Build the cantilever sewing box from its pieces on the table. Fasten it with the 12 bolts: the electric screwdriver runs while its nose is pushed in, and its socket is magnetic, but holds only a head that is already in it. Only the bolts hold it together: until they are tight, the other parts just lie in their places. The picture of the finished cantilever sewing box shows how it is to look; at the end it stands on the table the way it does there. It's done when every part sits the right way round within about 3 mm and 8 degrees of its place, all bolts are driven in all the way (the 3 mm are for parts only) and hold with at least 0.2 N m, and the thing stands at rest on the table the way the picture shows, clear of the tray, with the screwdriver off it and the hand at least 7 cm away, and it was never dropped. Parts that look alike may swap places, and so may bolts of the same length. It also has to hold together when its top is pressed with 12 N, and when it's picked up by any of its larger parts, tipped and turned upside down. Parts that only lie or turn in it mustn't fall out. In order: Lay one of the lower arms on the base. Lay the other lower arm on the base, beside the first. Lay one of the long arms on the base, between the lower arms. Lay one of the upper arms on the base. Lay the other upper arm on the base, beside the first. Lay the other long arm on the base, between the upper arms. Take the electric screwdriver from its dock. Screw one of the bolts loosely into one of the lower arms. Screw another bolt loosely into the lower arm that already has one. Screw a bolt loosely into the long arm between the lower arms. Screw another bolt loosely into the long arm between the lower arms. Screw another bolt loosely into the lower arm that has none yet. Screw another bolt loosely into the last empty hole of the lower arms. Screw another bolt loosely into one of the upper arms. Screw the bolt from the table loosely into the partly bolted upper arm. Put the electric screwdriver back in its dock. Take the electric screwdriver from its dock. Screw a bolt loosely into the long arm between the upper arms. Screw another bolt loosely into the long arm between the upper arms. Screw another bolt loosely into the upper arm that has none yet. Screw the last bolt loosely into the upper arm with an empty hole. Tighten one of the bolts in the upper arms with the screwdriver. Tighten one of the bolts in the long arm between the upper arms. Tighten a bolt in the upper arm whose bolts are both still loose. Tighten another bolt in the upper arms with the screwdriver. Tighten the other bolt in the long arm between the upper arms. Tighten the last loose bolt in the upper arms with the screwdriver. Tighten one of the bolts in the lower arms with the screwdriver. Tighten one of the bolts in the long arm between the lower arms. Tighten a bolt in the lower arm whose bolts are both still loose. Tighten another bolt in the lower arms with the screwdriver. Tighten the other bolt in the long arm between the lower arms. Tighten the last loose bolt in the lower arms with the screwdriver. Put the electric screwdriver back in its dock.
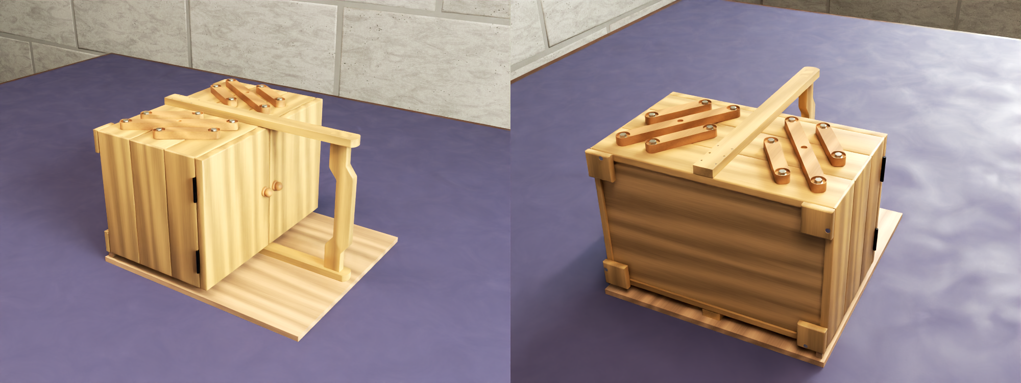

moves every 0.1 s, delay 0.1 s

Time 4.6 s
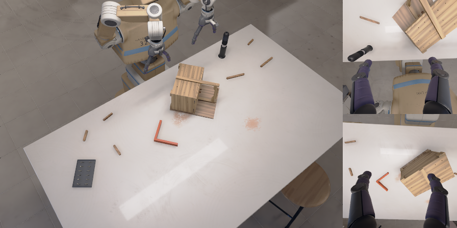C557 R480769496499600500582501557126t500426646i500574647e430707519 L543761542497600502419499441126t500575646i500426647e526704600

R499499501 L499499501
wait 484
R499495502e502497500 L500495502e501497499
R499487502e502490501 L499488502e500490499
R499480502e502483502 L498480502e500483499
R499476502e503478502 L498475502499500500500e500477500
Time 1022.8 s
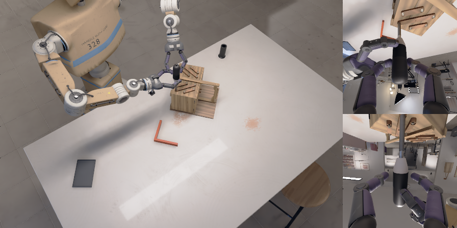C557 R506771478587519546454497589050t500466646i500533646e397743420 L507763481511577437598501519028t500522645i500477646e498709579

R517488497 L516487497
R522494496 L523493495
R520499496 L521498495
R513501497 L512501498
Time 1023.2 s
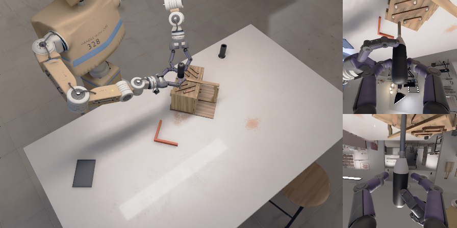C557 R514767476587519546454497588050t500466646i500533646e402741424 L515759478511577437598501518028t500522645i500477646e496707575

R505502499 L504502500
R500502501 L500502501
R498502501 L499501502
R498502501 L499501502
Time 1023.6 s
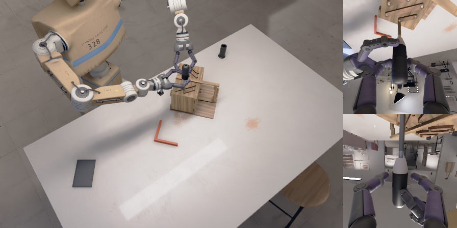C557 R517768476587519546454497589050t500466646i500533646e404742425 L517760478511577437598501518028t500522645i500477646e496708575

R499501501
L498500501
R499500500
hold
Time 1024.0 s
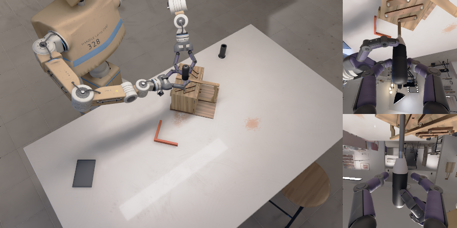C557 R517769476587519546454497589050t500466646i500533646e404742425 L518761478511577437598501519028t500522645i500477646e496709575

hold
hold
hold
hold
hold
R499498501
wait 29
R498499501
R498500501 L499499501
R499501501 L499500501
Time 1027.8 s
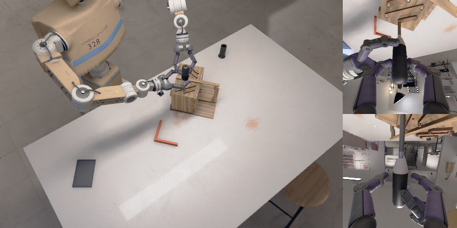C557 R517770476587519546454497589050t500466646i500533646e404743425 L517761478511577437598501519028t500522645i500477646e496709575

R499501501 L499500501
R498501501 L499500502
R498501501 L499500502e499498498
R499501501 L499500501
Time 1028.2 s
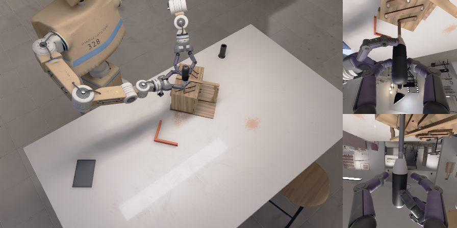C557 R517771476587519546454497589050t500466646i500533646e404743425 L518762478511577437598501519028t500522645i500477646e496709575

R499501501 L499501501
R499501501 L499502501
R499501500 L499503502
R499501500 L498504502
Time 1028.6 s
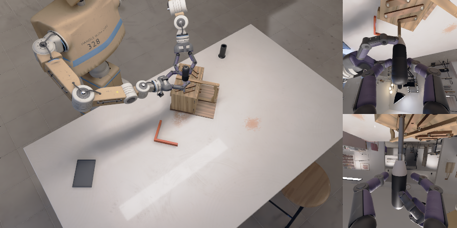C557 R517772476587519546454497589050t500466646i500533646e404744426 L518762478511576436598501518028t500522645i500477646e496709575

R499502500 L499505501
R499502500 L499505501
hold
L499503502
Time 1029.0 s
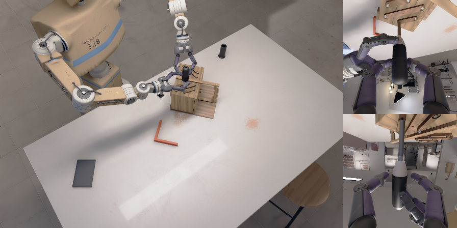C557 R517773476587519546454497589050t500466646i500533646e404745426 L518763478511576436598501518028t500522645i500477646e497709576

R499499501t500503500i500497500 L499503502
Rt500505500i500495500
hold
Rt500505500i500495500
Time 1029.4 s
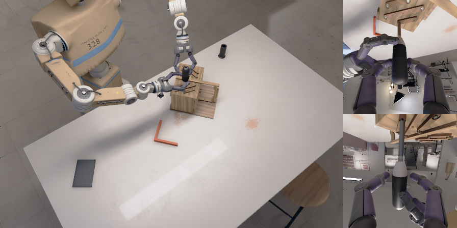C557 R517774476587519546454497589043t500470646i500530646e404745426 L518764478511576436598501518028t500522645i500477646e497710576

Rt500504500i500495500
Rt500504500i500495500
Rt500504500i500495500
Rt500504500i500495500
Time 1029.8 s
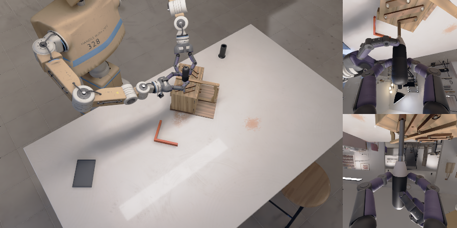C557 R517774476587519546454497589034t500474646i500525646e404745426 L518764478511576436598501518028t500522645i500477646e497710576

Rt500502499i500496499 L498503501
Rt500513496i500480493
Rt500523490i500466484
Rt500528487i500460478
